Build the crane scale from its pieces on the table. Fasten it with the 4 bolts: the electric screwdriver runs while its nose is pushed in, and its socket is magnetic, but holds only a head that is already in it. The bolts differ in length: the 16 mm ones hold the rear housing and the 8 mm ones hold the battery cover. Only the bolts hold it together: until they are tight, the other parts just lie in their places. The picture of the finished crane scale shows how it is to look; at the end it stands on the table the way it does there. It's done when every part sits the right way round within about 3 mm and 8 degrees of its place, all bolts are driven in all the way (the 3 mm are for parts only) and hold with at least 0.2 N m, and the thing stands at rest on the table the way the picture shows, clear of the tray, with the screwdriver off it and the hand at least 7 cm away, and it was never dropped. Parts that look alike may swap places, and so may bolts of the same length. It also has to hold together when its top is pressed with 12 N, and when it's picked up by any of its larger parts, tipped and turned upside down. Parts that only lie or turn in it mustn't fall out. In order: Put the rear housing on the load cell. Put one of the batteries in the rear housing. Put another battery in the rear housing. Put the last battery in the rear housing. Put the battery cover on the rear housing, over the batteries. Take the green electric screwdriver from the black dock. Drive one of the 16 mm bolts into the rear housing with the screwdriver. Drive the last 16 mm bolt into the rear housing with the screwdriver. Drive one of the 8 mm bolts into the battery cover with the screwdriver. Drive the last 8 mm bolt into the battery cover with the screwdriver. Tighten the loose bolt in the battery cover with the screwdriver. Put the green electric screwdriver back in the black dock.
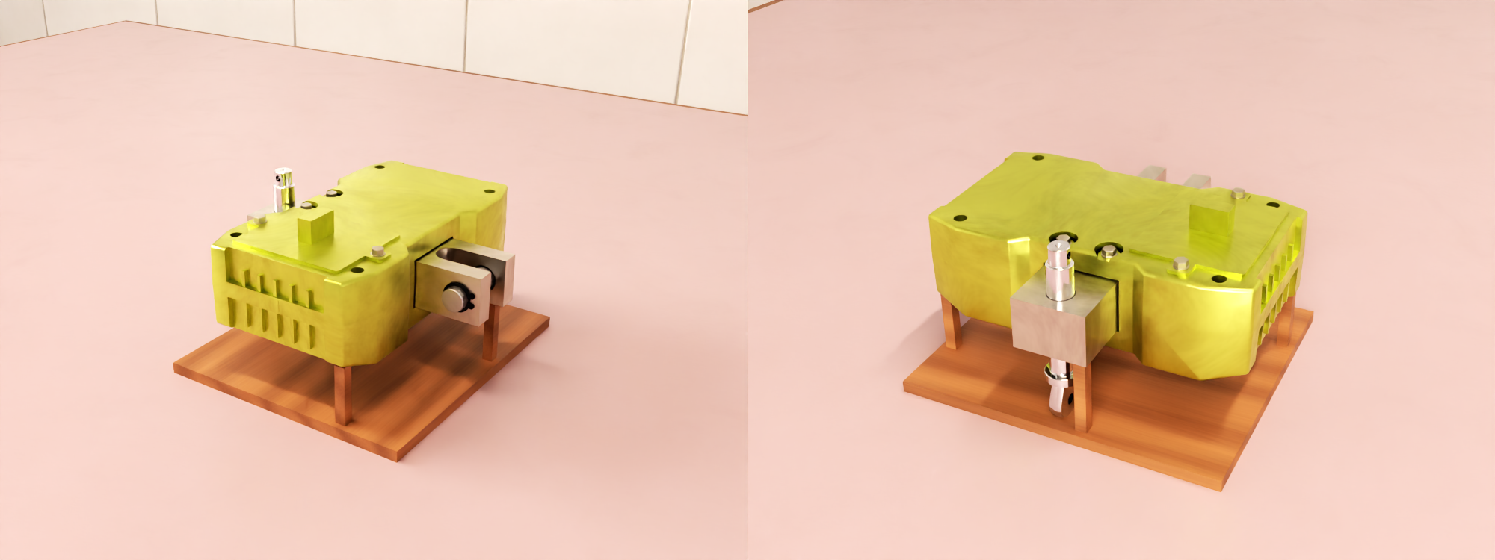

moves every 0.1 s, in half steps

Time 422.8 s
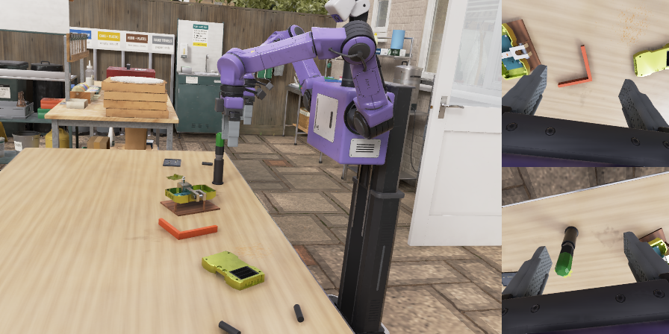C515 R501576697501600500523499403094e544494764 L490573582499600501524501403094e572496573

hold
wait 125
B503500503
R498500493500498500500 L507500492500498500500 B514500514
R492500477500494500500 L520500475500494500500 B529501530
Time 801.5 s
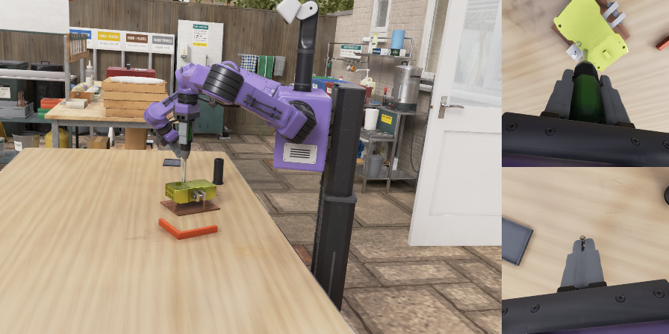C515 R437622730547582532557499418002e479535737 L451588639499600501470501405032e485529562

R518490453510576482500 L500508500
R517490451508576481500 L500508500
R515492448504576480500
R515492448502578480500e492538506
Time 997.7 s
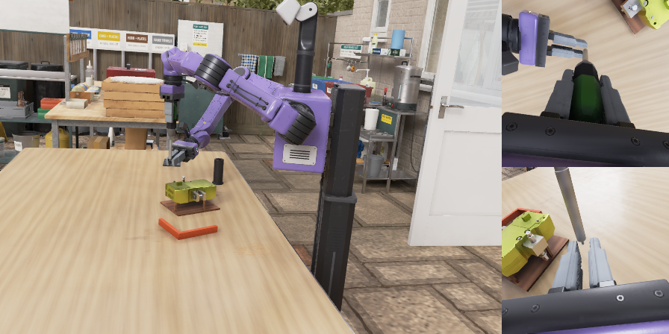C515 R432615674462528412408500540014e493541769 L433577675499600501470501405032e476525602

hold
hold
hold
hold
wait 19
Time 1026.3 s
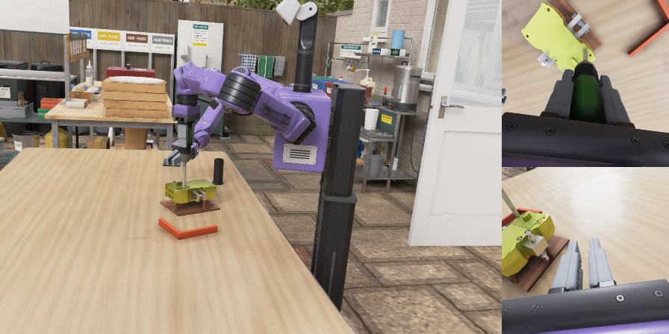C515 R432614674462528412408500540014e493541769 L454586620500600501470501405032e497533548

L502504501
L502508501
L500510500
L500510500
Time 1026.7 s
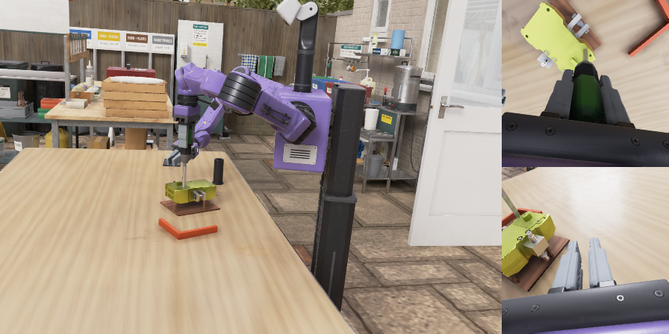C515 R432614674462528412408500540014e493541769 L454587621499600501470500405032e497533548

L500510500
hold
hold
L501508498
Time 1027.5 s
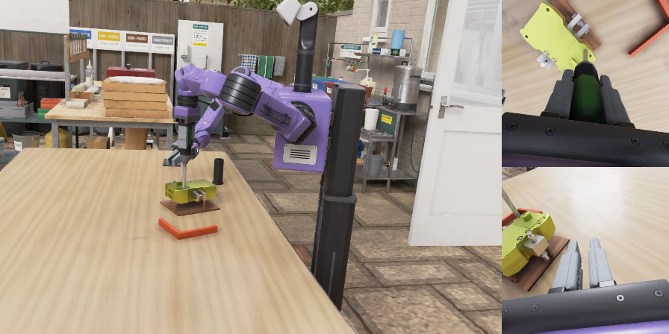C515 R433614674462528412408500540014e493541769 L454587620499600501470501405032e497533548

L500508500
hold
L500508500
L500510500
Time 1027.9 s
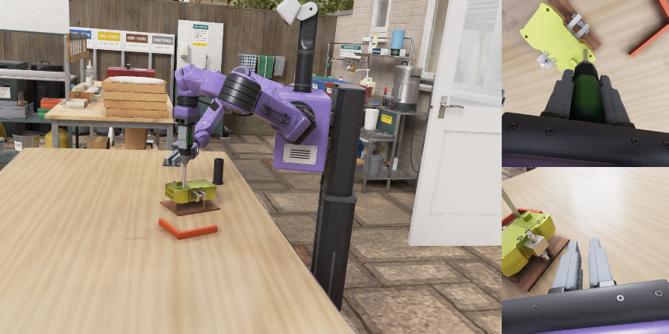C515 R432614674462528412408500540014e493541769 L454588621499600501470500405032e497533548

hold
hold
hold
hold
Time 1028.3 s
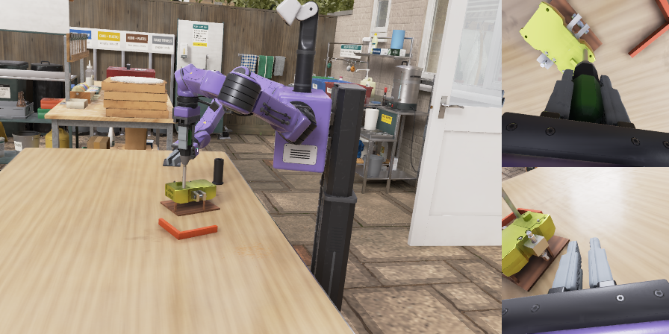C515 R432614674462528412408500540014e493541769 L454588621499600501470500405032e497533548

L501510498
hold
hold
hold
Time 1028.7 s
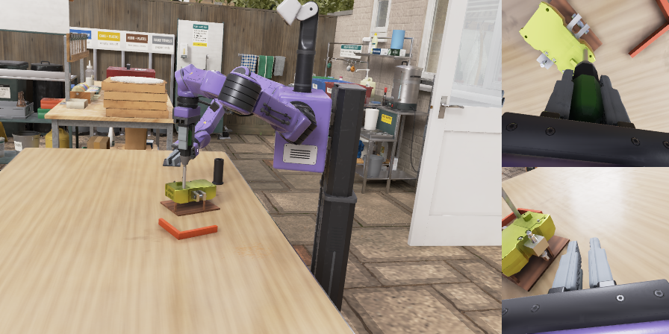C515 R433614674462528412408500540014e493541769 L454588620499600501470501405032e497533548

hold
hold
hold
hold
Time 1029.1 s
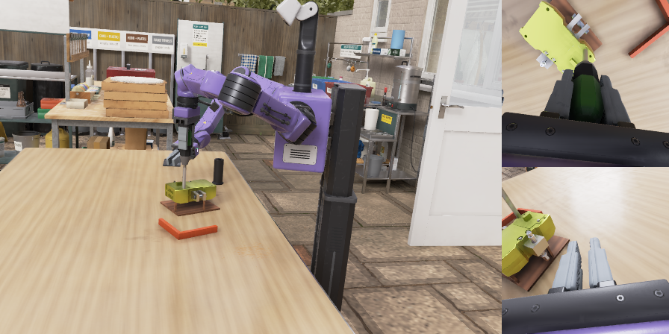C515 R432614674462528412408500540014e493541769 L454588620499600501470501404032e497533548

hold
hold
hold
hold
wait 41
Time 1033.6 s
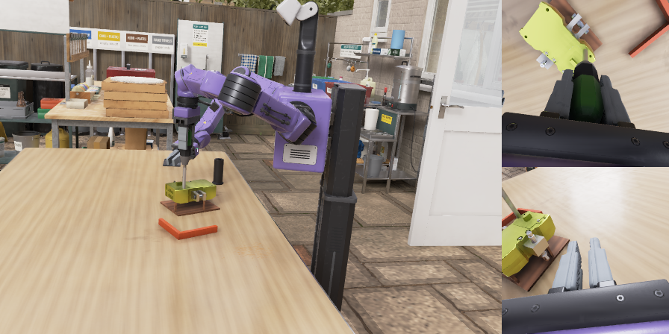C515 R433614674462528412408500540014e493541769 L454588620499600501470501405032e497533548

hold
hold
hold
hold
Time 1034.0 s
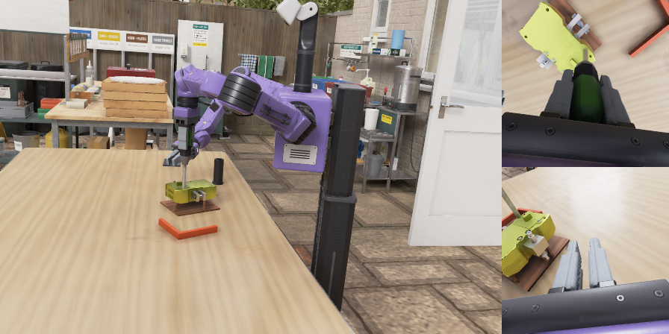C515 R432614674462528412408500540014e493541769 L454588620499600501470501405032e497533548

hold
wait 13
L500502500
L500488500
L497472503
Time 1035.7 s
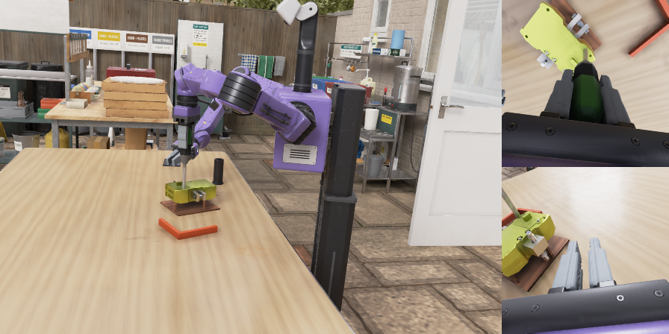C515 R432614674462528412408500540014e493541769 L454587620500600501470501405032e497533548

L492458512
L481452528
L472466546e468476543
L461486559
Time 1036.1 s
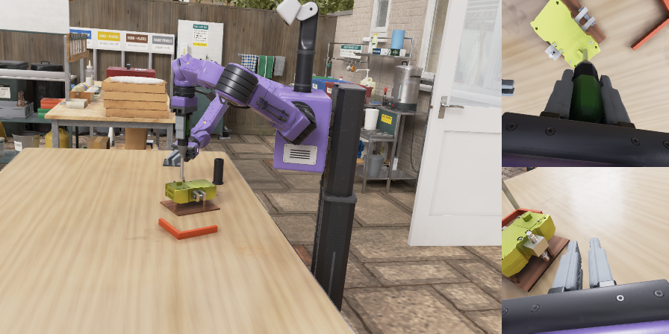C515 R433614674462528412408500540014e493541769 L450580626500600501470501405032e494528553

L458502563
L463512554
L477524535
L490524518
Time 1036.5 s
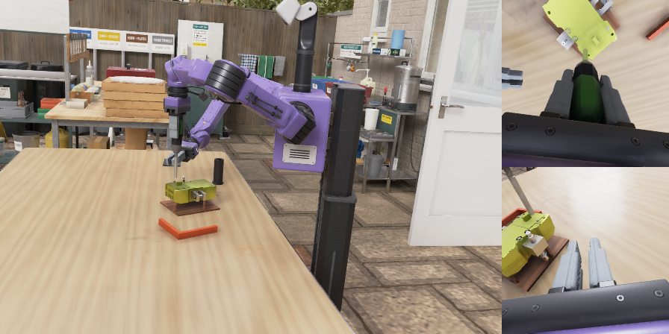C515 R432614674462528412408500540014e493541769 L444583635500600501470501405032e487527562

L498516506
hold
hold
L500498500
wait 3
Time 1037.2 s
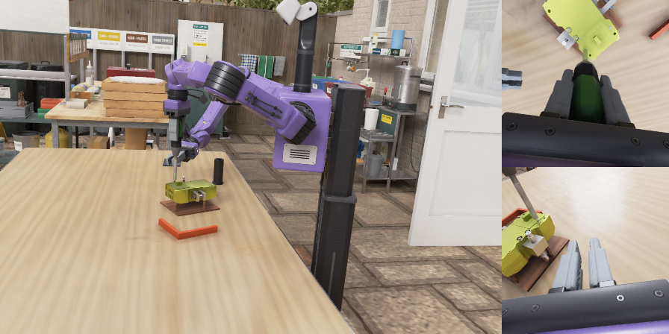C515 R432614674462528412408500540014e493541769 L444585635500600501470501405032e486528562

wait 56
L500498500
L498498501
L498500501
L500502500
hold
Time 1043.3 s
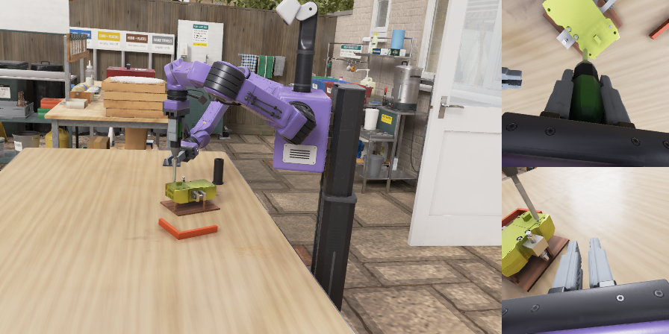C515 R432614674462528412408500540014e493541769 L443585635500600501470501405032e486528562

L502502499
L500504500e497510497
L500506500
L500506500
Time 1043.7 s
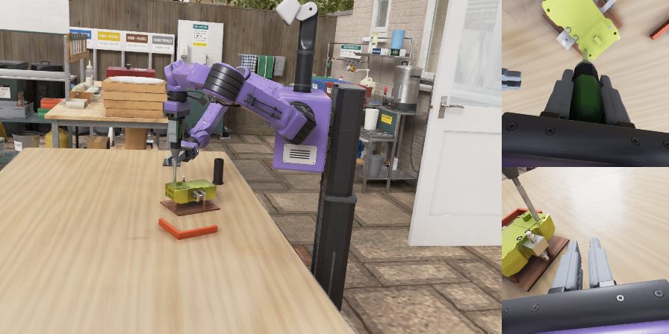C515 R432614674462528412408500540014e493541769 L443586635500600501470501405032e486529562

L500506500
L500508500
L500508500
L500510500
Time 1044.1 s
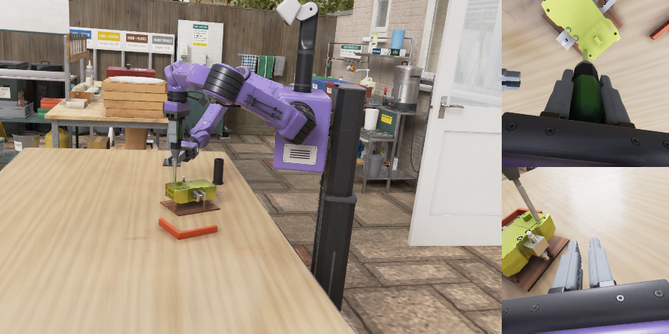C515 R432614674462528412408500540014e493541769 L444586635500600501470501405032e486529562

hold
L500508500
L500506500
L500508500
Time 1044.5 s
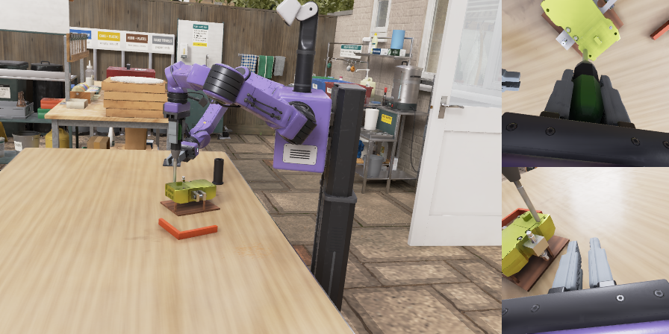C515 R432614674462528412408500540014e493541769 L444587635500600501470500405032e486529562

hold
L500510500
hold
hold
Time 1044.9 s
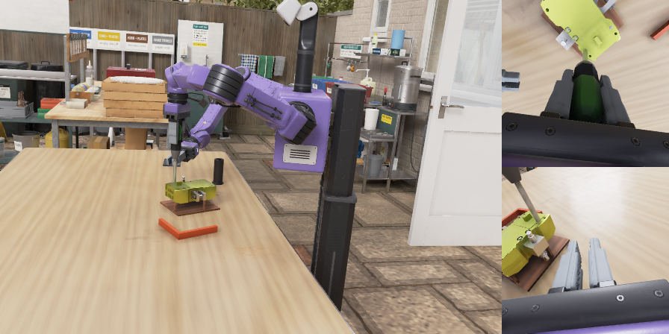C515 R433614674462528412408500540014e493541769 L444587635499600501470500405032e485529562

L500510500
hold
L500510500
hold
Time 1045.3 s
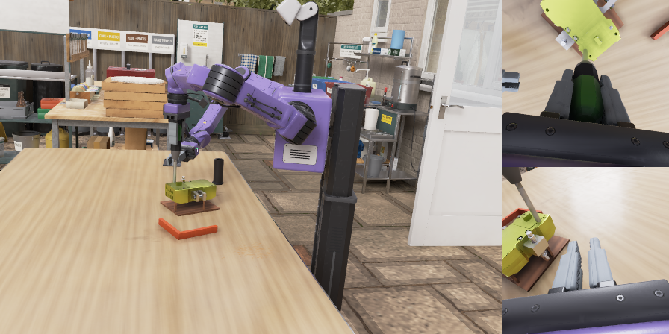C515 R433614674462528412408500540014e493541769 L444588635499600501470500405032e485530562

hold
hold
hold
hold
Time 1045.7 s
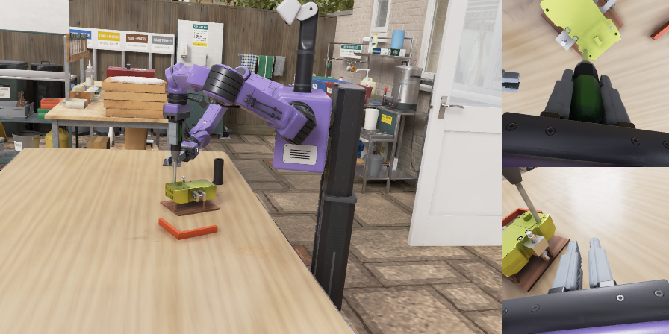C515 R433614674462528412408500540014e493541769 L444588635499600501470500405032e485530562

hold
hold
hold
hold
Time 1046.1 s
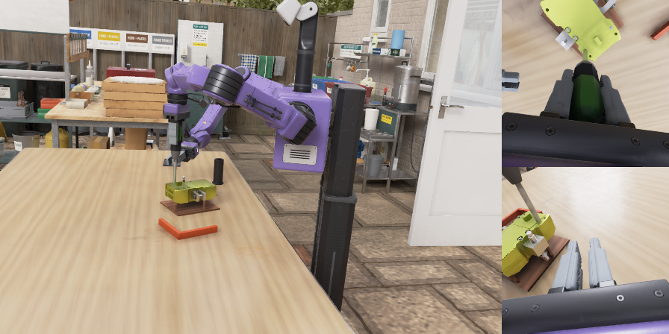C515 R432614674462528412408500540014e493541769 L444588635499600501470500405033e485530562

hold
hold
hold
hold
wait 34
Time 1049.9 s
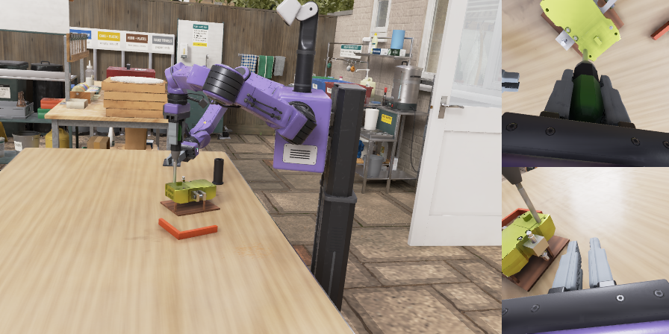C515 R432614674462528412408500540014e493541769 L444588635499600501470500405033e485530562

hold
hold
hold
hold
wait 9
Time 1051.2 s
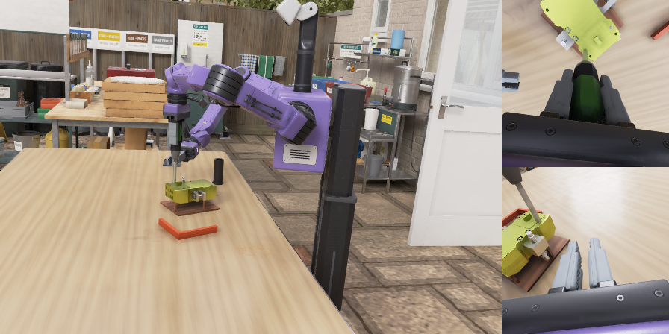C515 R433614674462528412408500540014e493541769 L444588635499600501470500405033e485530562

hold
hold
hold
hold
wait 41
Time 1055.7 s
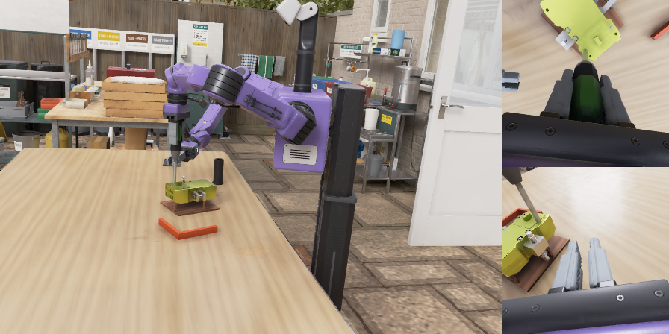C515 R433614674462528412408500540014e493541769 L444588635499600501470500405033e485530562

hold
hold
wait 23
R498500501500500500540 L500506500
R492494514500494500540 L500490500
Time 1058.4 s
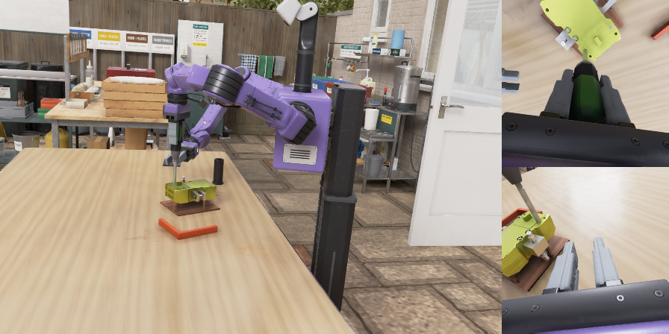C515 R432614674462528412408500539038e493541769 L444588635499600501470500405033e485530562

R483486530502488501537 L500470500
R469476555504474499500 L505442512
R461470574507462498500 L511414526e508460523
R459466590509450498500 L526410554500502500500
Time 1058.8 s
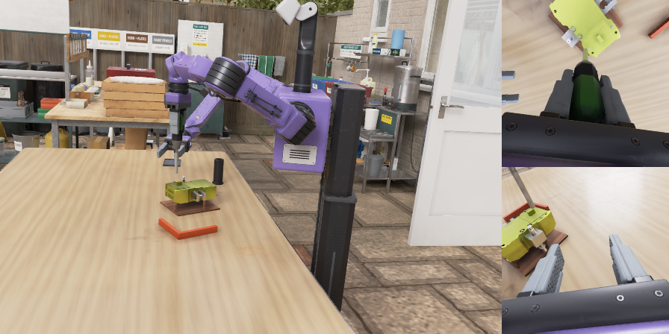C515 R427610684478531407403499523060e492535765 L445577638500600501470501405033e487525564

R457470596509446498500 L537424578
R458482592509450498500 L547448602500504500500e491456572
R463498583509458498500 L552468614
R474514559506468500500 L554484618
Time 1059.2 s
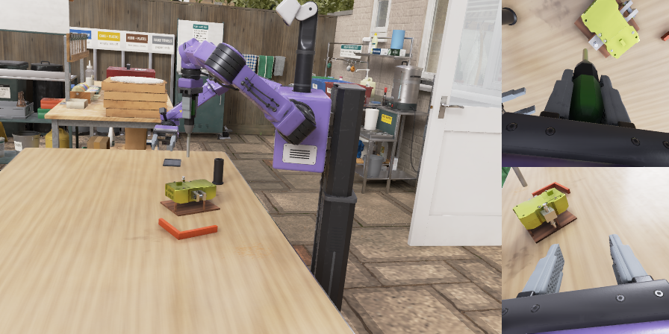C515 R420607700505536407400499494060e487539760 L453568656500600501468501405033e485517576

R485524537504478499500 L555492617502502501500e488476590
R495522515 L555496617502504501500
R498514506 L553498616
L552500618500504500500e498490604
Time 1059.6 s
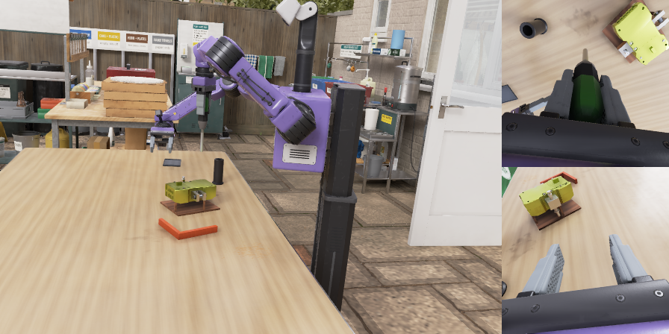C515 R418610703512537408401500487060e483546757 L462568677500600501466501406033e484512593

L554502618
L554510618502504501500
L551518615e512510606
L544534603
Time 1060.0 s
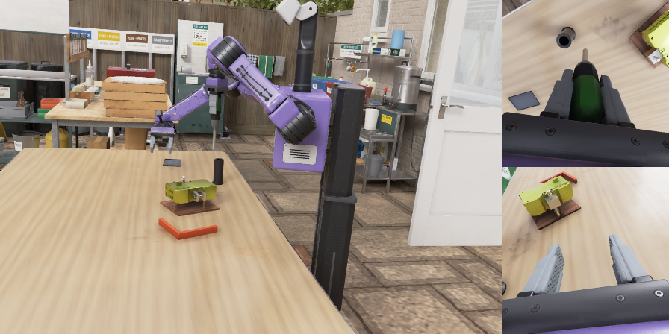C515 R418611703512537408401500487060e483546757 L472570699500600501465501406033e486512613

L537552586502502501500
L525562557
L514564529e489528530
L503562509
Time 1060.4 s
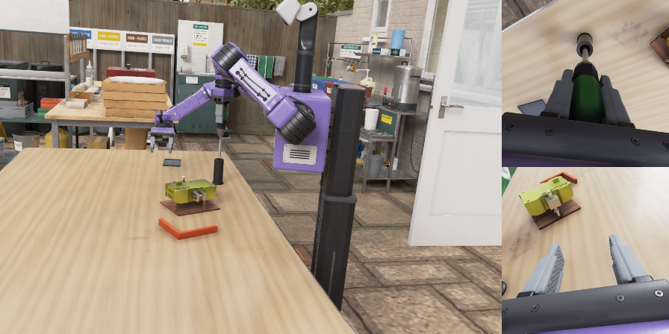C515 R418611704512537408401500487060e483546757 L476581709500600501464501407033e486516625

L500560500
L499560498
L502560499e484522504
L502558499
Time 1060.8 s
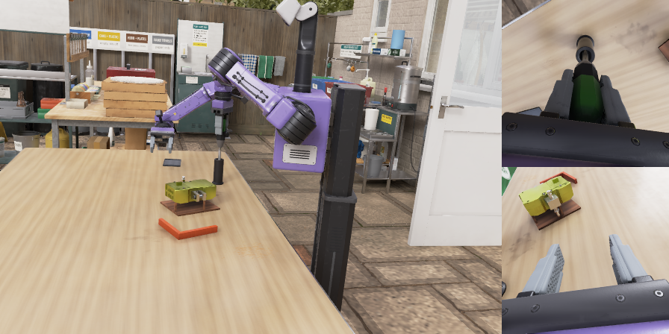C515 R418610703512537408401500487060e483546757 L476592709500600501464501407033e483521626

L502556499
L501548498
L501540498
L501530498
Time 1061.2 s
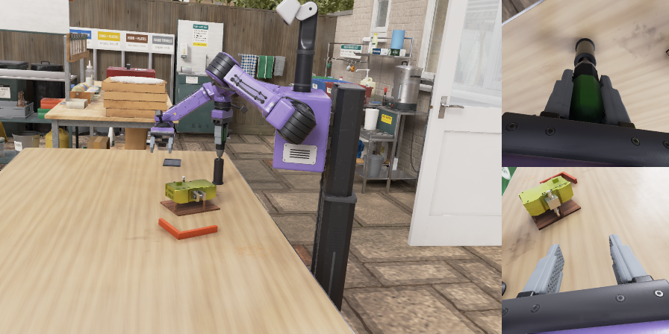C515 R418611703512537408401500487060e483546757 L476602708500600501464501407033e481524627

L502524501e493516504
L500522500
L500520500
L500514500
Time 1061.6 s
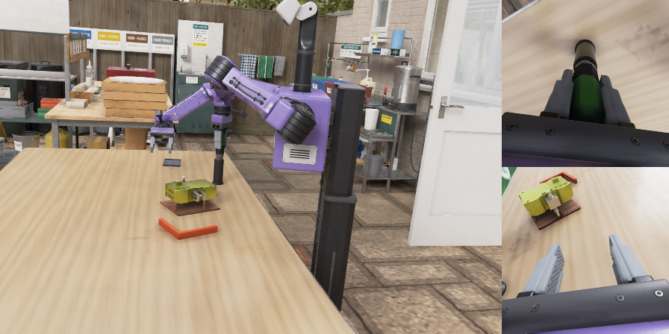C515 R418611703512537408401500487060e483546757 L476606709499600501464501407033e480527628

hold
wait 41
L504500499501500498523
L504502499
hold
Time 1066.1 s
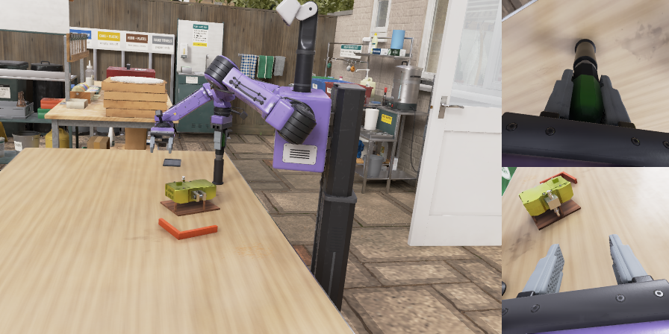C515 R418611703512537408401500487060e483546757 L476606709499600502464501407033e480527628

hold
hold
hold
hold
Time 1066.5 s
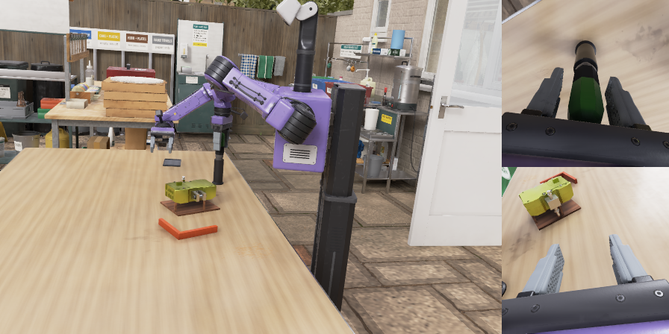C515 R418611703512537408401500487060e483546757 L477606709500600502464501407056e480527628

hold
hold
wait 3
L500488500
L498466499
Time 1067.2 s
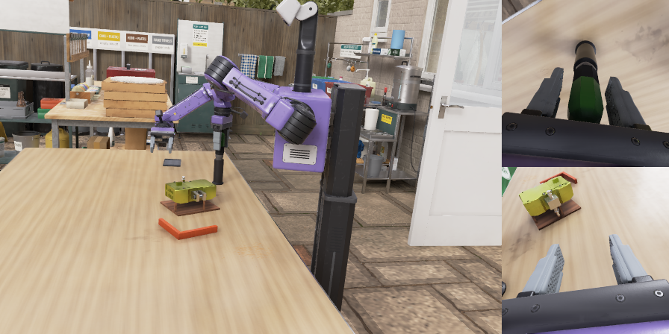C515 R418611703512537408401500487060e483546757 L477605709500600502464501407056e480527628

L498436501
L500410500e517466491
L502396501
L502390499e521464492
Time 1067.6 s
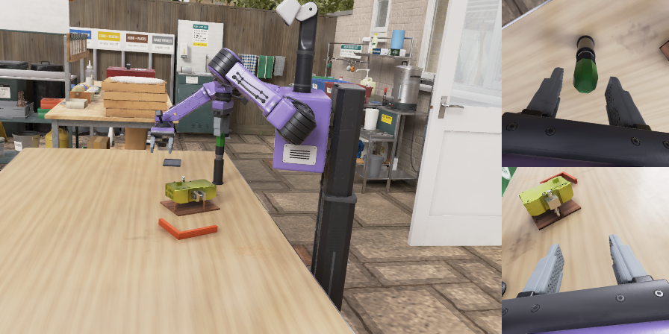C515 R418611703512537408401500487060e483546757 L476589709500600502464502407056e483521626

L502396488
L505406468
L509434442498500499524e506462443
L514468417
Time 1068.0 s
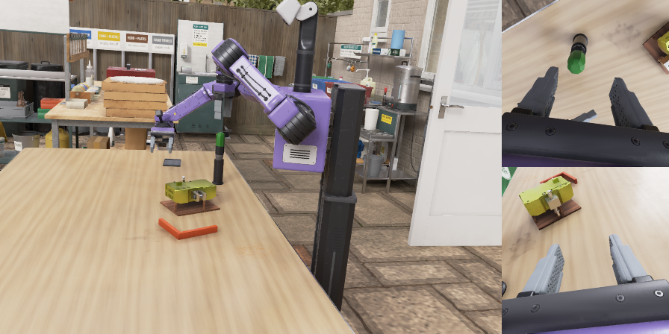C515 R418610704512537408401500487060e483546757 L478574702500600502464501407079e486513620

L518502399e489484403
L518518391
L517522394
L517522403e500500408
